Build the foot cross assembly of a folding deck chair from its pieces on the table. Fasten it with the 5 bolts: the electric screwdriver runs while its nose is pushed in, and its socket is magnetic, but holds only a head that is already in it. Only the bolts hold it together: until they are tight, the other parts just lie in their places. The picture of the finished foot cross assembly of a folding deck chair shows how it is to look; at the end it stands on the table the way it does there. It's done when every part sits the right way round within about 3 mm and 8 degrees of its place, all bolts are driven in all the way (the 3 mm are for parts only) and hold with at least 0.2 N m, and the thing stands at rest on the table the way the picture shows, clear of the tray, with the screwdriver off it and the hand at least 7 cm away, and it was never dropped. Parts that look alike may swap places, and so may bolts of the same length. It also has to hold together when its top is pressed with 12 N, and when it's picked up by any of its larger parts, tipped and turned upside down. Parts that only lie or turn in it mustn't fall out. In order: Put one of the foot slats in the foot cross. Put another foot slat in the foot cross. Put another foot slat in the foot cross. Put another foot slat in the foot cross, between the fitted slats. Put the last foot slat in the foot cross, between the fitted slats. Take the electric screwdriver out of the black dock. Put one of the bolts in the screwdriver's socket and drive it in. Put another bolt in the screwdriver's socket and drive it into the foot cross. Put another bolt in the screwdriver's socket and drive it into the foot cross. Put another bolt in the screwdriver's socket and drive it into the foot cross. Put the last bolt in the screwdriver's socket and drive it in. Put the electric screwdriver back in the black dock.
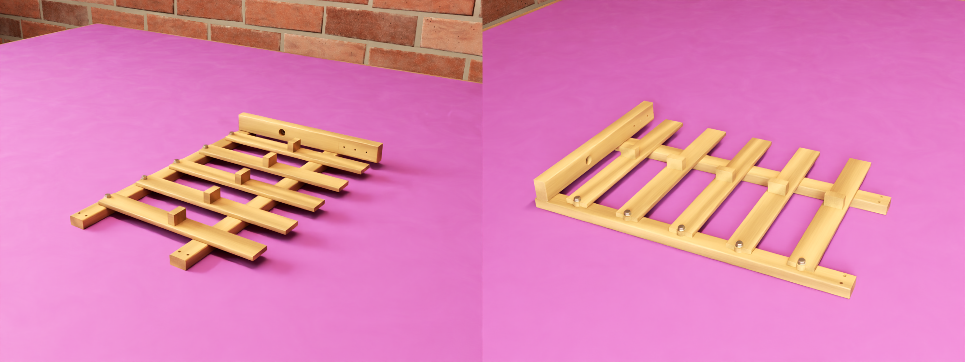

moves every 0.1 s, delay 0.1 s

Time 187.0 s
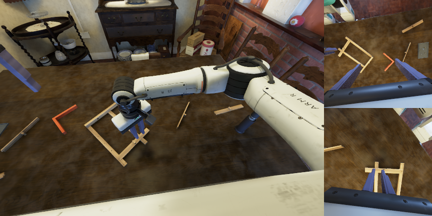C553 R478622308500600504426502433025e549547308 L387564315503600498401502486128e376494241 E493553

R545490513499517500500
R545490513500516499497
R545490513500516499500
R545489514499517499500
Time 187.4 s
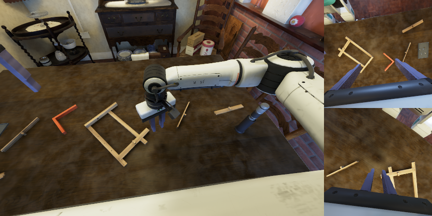C553 R498617314500600504411502454028e569544309 L387564315503600498401502486128e376494241 E493553

R545489515499517499500
R544489515500517499500
R545489514500517500500
R546489513500517500500
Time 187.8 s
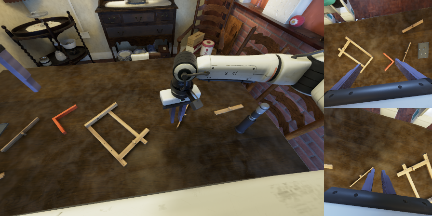C553 R518612319501600503402502479025e588541304 L387564315503600498401502486128e376494241 E493553

R546489513500516499500
R545488514499516499503
R539490512499514500500
R533494510500512499500
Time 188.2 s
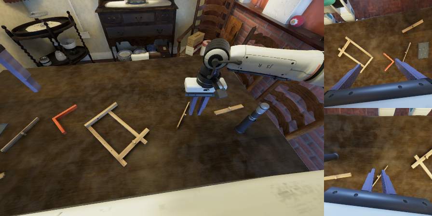C553 R538607325502600502400501504026e604538296 L387564315503600498401502486128e376494241 E493553

R525496507500510499500
R516496505500507500500
R508498503
hold
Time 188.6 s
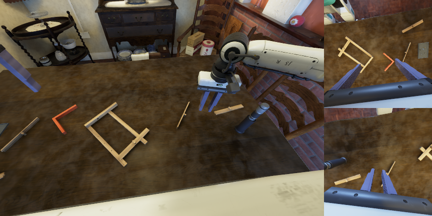C553 R547605328502600502401501517028e611537290 L387564315503600498401502486128e376494241 E493553

R500500500500500499500
R500500500
hold
hold
L498499500
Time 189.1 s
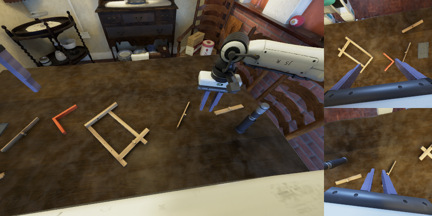C553 R548605328503600502402502517028e611537290 L387564315502600498401502486128e376494241 E493553

L491497500502500501500
L481493500504501501500
L470489499506501502500e493503484
L459487497507501503500
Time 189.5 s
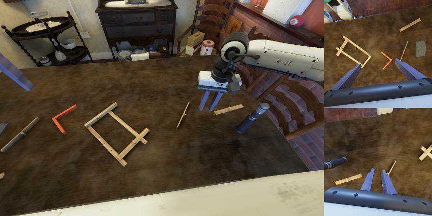C553 R548605328503600502401502517028e611537290 L381561315501600503401502487128e375494238 E493553

L452485495509502503500e490508474
L446486491510503504500
L442488487509503505500e489516470
L440493483509504505500e489519472
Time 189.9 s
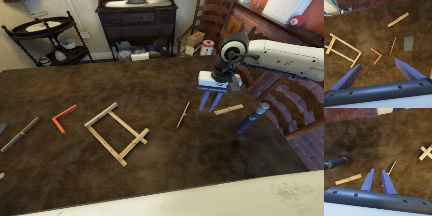C553 R548605328502600502401502517028e611537290 L359555312497598517400498490128e370499227 E493553

L442499481508505505500
L446507481507505505500e489530477
L451514483506506505500e491531482
L458519486505508505500
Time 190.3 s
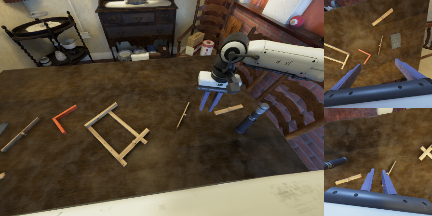C553 R548605328502600502401502517028e611537290 L334556304493595530400493498128e365510215 E493553

L466524490504509505500e494534493
L473526496503510504500
L481525501502510504500
L487524504501510504500e498529506
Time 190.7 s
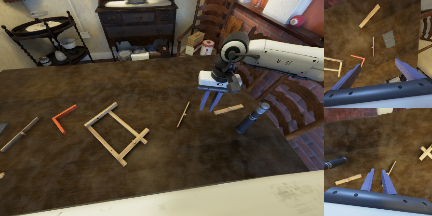C553 R548605328503600502401502517028e611537290 L320566301493593537402487512128e362524212 E493553

L492521508501509504500e499527509
Re500502500 L495518509501508504500
L497514508501506503500
L499508506500504502500
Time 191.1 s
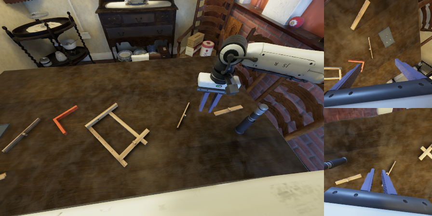C553 R548606328503600502402502517028e611537290 L317577304493592540405482526128e362536215 E493553

L499503504500502501500
hold
L500500500500500500500
hold
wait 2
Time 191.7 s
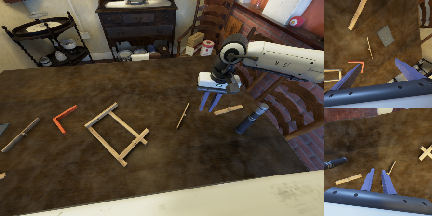C553 R548606328503600502401502517028e611538290 L317578305493591540406480528128e362539217 E493553

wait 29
L500501500500500500492
L500508500498500501500
L500516500497499501475
L501525500495499501500
L501532500493499502479
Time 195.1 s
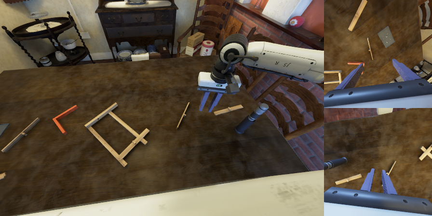C553 R548606328503600502401502517028e611538290 L317581305492592538406480528103e362540218 E493553

L500538499492498503500
L500543498491497503477
L501546498490497503500
L502546498490498503476
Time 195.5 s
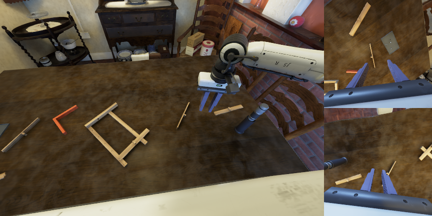C553 R548606328503600502401502517028e611538290 L317598305488596526406480528061e363547222 E493553

L502545499491498504500
L501544499491498504486
L500541500492498503500
L500537501494499502500
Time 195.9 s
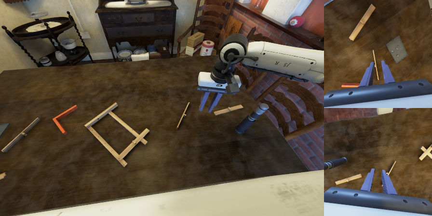C553 R548606328503600502401502517028e611538290 L318619304482598511406480528024e366556229 E493553

L499532500497499501500
L499528499498499501500
L499522498
L500516499
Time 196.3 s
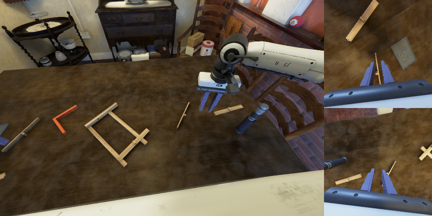C553 R548606328503600502401502517028e611538290 L317634304480598504406480527024e370563236 E493553

L500508499
hold
hold
hold
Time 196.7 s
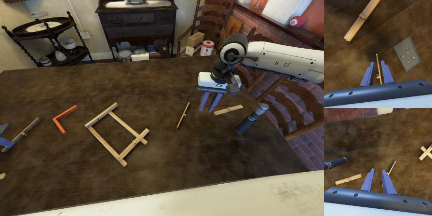C553 R548606328503600502401502517028e611538290 L317638304480598504406480527024e370564236 E493553

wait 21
L499503500
L499508500
L498512501
L498512501
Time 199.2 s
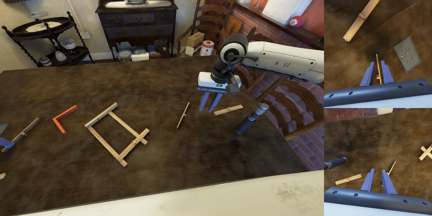C553 R548606328503600502401502517028e611538290 L317639304480598504406480527024e371565237 E493553

L498508501
hold
L500501500
L500500500500500501475
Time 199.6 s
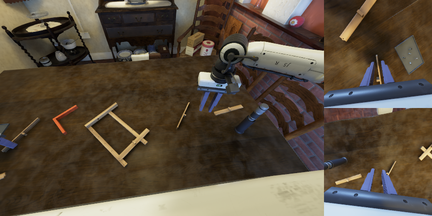C553 R548606328503600502401502517028e611538290 L316643304480598504406480527024e372566239 E493553

hold
L500500499500500500500
hold
hold
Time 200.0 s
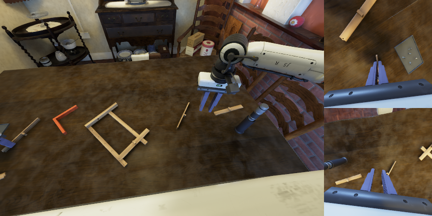C553 R548606328503600502401502517028e611538290 L316643304479598504406479527004e372566238 E493553

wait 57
L500499500
L499491500
L500481500
L505471500501499498500
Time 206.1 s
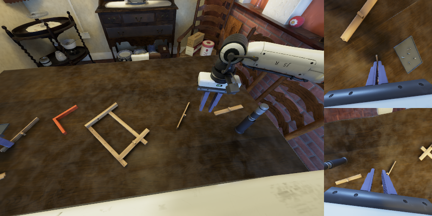C553 R548606328503600502401502517028e611538290 L316640304479598504406479527004e372565238 E493553

L512466499500499496500
L527468499500498493500
L541475501500496489500
L549482500500495487500
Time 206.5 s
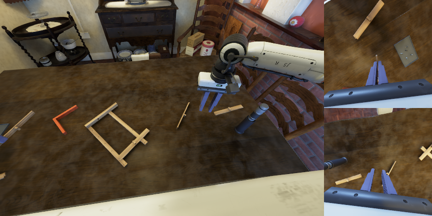C553 R548606328503600502402502517028e611538290 L325627304486599505404486525004e368561233 E493553

L553485500500495486500
L554487500500495486500e498498493
L554486500499495486500
L554486500499495485500
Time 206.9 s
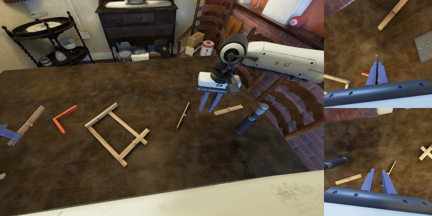C553 R548606328503600502402502517028e611538290 L348620304505600504402505517004e367560228 E493553

R499500500500501501500 L555487501499495485500
R491497499499504503500 L555486501498495485500
R482494498498508506500 L554484501498495486500
R471492497497514509500 L554484501498495486500
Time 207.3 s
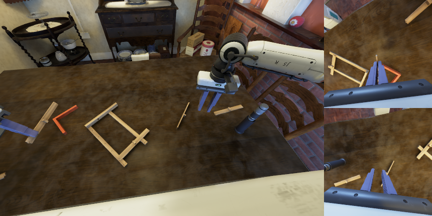C553 R545605327499600501402499521028e611538290 L372613304526597503404525509004e368561227 E493553

R461490496495518512500 L555486500497495485500e501503501
R453487495493521514500 L554487501497495485500e500499501
R449486493491523515500 L553487502498495486500
R448486493489524516500 L553486502497496486500
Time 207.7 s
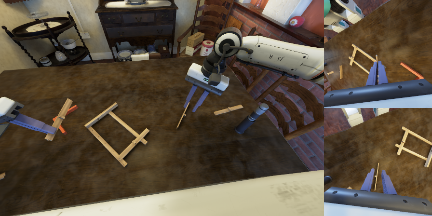C553 R526600325480598495414485549028e607539293 L395607304545590502410545501004e368563228 E493553

R448485495487523516500 L553484501497496486500
R449486496486522515500 L553483500497496486500
R449486495485522515500 L553483499496496486500
R449486494484521515500e487509507 L553484500496496486500
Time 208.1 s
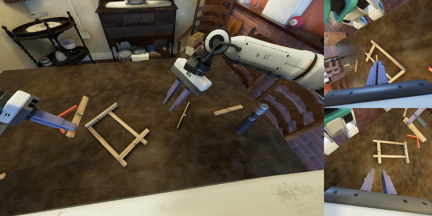C553 R503594323455589488442481579028e601543297 L419600304562579501421561492004e371568230 E493553

R449485494482520514500 L553485501496496486500
R449485494481518514500 L552484501496497486500
R450485493480517513500 L550484501496497487500
R456487494482515511500 L545486500496497488500
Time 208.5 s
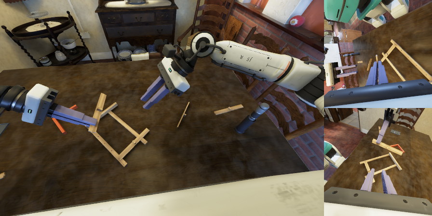C553 R480586321433572481471498596028e594547300 L442592304576565500436575484004e376574234 E493553

R463489495484512510500 L538488500496498490500
R473491497488508508500 L528491500497498493500
R482493499492505505500 L519493501499499495500
R491496500496503503500 L509497500499500497500
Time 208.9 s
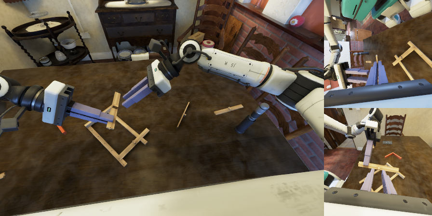C553 R465581319422558478485517597028e587552302 L457587304584554499447582478004e381580238 E493553

R497499500
hold
hold
hold
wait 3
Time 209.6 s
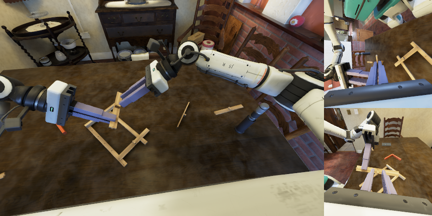C553 R463580319420556478487518597028e586554302 L459587304585553499448582477004e382581238 E493553

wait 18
R498502500
R493505499
R490507498
R489507498
R490506498
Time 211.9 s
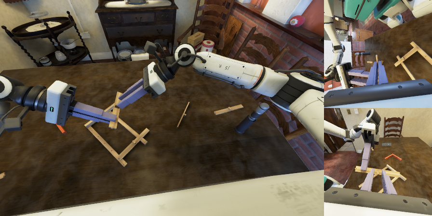C553 R461582319420556478486519597028e584554303 L459587304585553499448582477004e382581238 E493553

R492505499
R495504499
hold
hold
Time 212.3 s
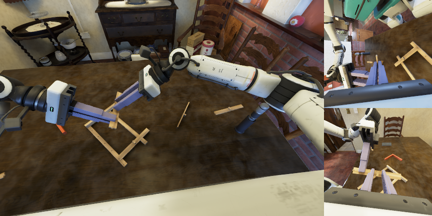C553 R457584318420556478487518597028e581555304 L459587304585553499448582477004e382581238 E493553

R500500500
R500500501500500499472
hold
R500500500500500500500
